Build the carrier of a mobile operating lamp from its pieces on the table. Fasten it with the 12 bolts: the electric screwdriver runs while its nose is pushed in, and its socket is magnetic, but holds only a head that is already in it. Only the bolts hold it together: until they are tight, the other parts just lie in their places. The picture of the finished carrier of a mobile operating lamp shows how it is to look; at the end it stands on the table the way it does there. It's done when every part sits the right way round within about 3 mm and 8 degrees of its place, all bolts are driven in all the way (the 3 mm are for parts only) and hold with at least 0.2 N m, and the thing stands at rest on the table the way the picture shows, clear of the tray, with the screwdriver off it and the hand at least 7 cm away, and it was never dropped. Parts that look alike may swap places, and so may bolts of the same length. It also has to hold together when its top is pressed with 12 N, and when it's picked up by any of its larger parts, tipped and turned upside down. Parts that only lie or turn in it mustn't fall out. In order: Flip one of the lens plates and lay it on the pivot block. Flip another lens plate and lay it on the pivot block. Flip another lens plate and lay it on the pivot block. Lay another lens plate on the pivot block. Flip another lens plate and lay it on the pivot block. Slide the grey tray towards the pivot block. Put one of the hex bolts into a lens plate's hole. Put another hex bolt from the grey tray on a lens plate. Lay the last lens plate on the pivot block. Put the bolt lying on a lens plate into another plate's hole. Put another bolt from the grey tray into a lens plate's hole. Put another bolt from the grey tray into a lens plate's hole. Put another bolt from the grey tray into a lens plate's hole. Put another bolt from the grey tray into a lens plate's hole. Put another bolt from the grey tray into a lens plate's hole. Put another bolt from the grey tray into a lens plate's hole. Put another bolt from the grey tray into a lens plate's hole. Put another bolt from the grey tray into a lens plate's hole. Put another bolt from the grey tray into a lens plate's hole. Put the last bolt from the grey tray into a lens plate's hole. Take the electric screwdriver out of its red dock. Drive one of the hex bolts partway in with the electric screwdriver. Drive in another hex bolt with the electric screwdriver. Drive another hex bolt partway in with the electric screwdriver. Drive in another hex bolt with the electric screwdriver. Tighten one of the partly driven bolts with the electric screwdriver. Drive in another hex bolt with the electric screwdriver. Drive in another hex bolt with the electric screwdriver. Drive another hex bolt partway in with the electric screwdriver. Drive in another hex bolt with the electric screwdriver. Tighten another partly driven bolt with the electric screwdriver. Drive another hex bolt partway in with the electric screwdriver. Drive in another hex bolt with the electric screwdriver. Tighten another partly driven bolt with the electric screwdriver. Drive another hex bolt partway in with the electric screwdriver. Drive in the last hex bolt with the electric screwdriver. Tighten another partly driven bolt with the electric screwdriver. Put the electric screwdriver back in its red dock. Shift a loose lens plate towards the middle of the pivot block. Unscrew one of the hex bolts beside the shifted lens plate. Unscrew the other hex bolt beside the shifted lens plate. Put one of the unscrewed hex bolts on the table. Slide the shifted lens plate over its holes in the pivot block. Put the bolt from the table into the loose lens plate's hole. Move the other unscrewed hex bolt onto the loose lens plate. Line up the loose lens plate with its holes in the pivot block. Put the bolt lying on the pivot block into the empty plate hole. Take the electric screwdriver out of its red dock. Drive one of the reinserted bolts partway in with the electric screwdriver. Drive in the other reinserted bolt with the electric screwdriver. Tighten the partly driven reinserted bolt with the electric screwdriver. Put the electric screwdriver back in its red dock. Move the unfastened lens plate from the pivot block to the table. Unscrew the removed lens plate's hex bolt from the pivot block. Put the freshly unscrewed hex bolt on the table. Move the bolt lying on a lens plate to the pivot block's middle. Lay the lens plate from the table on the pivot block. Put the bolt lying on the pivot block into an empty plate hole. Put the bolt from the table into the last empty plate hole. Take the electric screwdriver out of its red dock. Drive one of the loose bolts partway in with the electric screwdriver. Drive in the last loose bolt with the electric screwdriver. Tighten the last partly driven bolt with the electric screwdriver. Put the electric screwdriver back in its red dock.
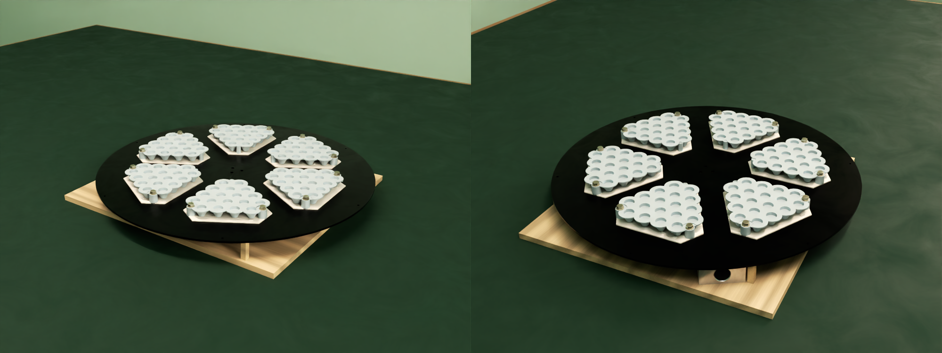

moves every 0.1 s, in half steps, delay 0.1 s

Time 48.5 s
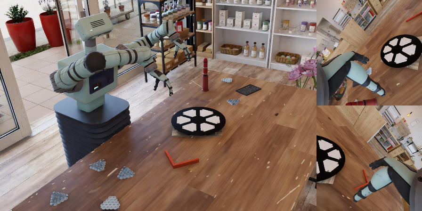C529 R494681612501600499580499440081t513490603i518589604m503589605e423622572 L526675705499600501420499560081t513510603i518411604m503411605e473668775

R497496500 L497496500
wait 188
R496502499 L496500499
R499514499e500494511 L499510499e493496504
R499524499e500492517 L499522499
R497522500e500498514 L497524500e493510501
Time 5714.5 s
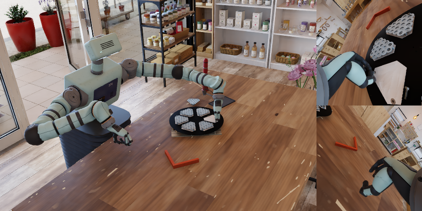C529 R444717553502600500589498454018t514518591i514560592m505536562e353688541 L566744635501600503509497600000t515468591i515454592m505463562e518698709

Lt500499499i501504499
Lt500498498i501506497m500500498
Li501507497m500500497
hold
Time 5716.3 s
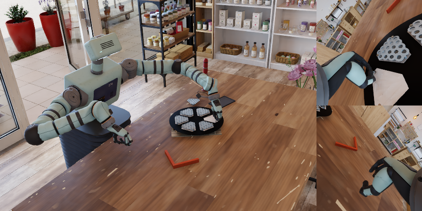C529 R444717553502600500589498454018t514518591i514560592m505536562e353688541 L567744636499600504453497588000t514468590i515454592m506462554e518691719

L497498503500448500500
L497498503500448500500
L497498503500446500500
L496498501499446499500
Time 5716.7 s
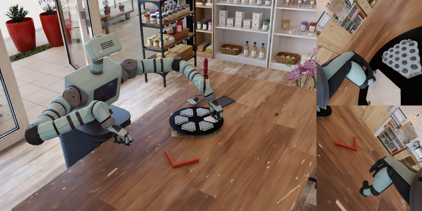C529 R444717553502600500589498454018t514518591i514560592m505536562e353688541 L567744637498600503422496562000t515468590i516454592m506462554e518689718

L496500501499446499500
L497500500500446500500
L497498500501448501500
L497500500501448499500
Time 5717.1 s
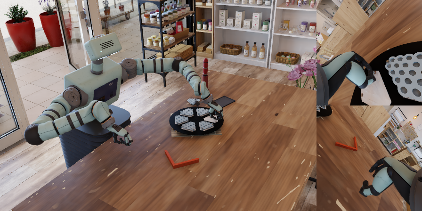C529 R444717553502600500589498454018t514518591i514560592m505536562e353688541 L567744638497600501403497525000t515468590i516454592m506462554e518688712

L497500500501446499500
L496500501500446500500e499496450
L494500500500448500500
L494500500501448501500
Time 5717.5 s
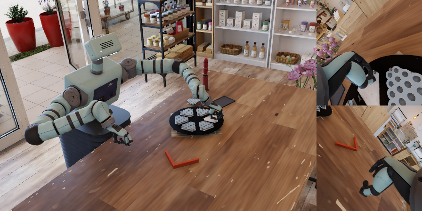C529 R444717553502600500589498454018t514518591i514560592m505536562e353688541 L566744638497600500401497485000t515469590i516455592m506462554e518687704

L496500499501446501500
L496500499500452500500
L496498499500462500500
L496498499501476501500
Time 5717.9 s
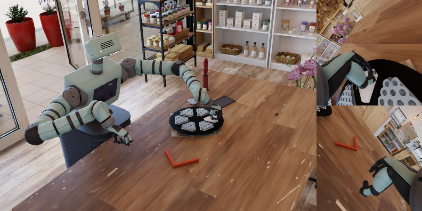C529 R444717553502600500589498454018t514518591i514560592m505536562e353688541 L566744638497600498414497449000t514469590i516455592m506462554e517687694

hold
L497498500500498500500
hold
hold
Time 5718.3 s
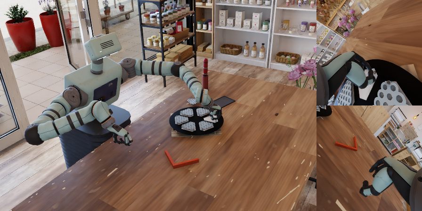C529 R444717553502600500589498454018t514518591i514560592m505536562e353688541 L565743638497600499418497443000t514469590i516455592m506462554e517687693

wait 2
Lt502497499i501504498
Lt501498499i501502499
Lt500501500i500499500
hold
Lt499502500i499498500
L497498503t500503500i500497500
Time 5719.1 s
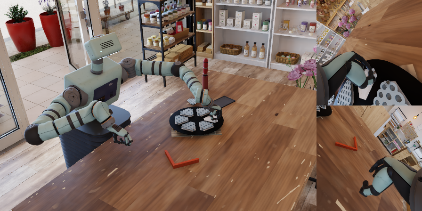C529 R444717553502600500589498454018t514518591i514560592m505536562e353688541 L565744638497600499418497443000t514469590i516453592m506462554e517687693

Lt500505500i500496500
Lt500505500i499494499m500501504
Lm500501506
Lm500501506
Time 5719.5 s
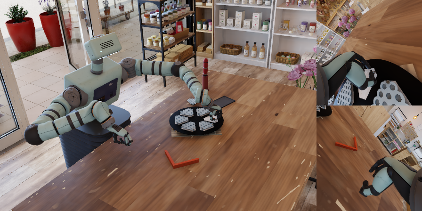C529 R444717553502600500589498454018t514518591i514560592m505536562e353688541 L565744638497600499418497443006t514474590i515448591m506463557e517687693

Lm500500504
Lm500500503
hold
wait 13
L499498501500510500500
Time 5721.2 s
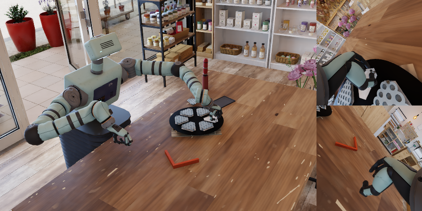C529 R444717553502600500589498454018t514518591i514560592m505536562e353688541 L565744638497600499418497443008t514475590i515446591m506464562e517687693

L499498501500526500500
L500496503500544500500
L501494504500562500500
L499496504500572500500
